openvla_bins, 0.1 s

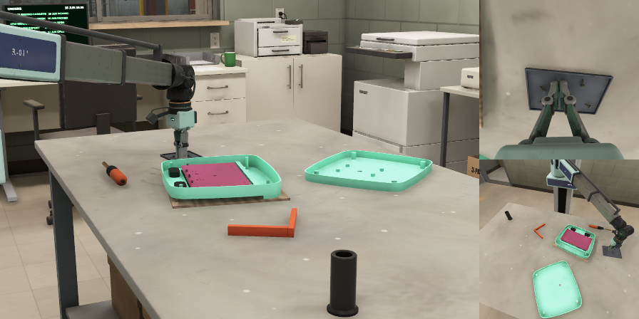R -167 -12 2013, 1 97 24, -61 -18 77, 2. Base. Camera 473, -1 -97 -23

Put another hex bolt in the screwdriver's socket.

126 123 126 129 125 125 0 128 128 128
